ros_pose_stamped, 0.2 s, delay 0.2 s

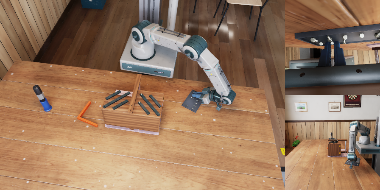R 245 375 778, -35 -74 -57, 91 -42 0, 6. Base. Camera 1179 246 1937, -59 -13 -80, -22 98 0
pose: {position: {x: 0.2450, y: 0.3752, z: 0.7781}, orientation: {x: 0.748, y: 0.476, z: -0.389, w: 0.250}}
gripper: {position: 0.0058}
base: {forward: 0.0000, left: 0.0000, turn_left: 0.000}

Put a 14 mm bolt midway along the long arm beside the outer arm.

pose: {position: {x: 0.2473, y: 0.3741, z: 0.8017}, orientation: {x: 0.750, y: 0.476, z: -0.385, w: 0.249}}
gripper: {position: 0.0000}
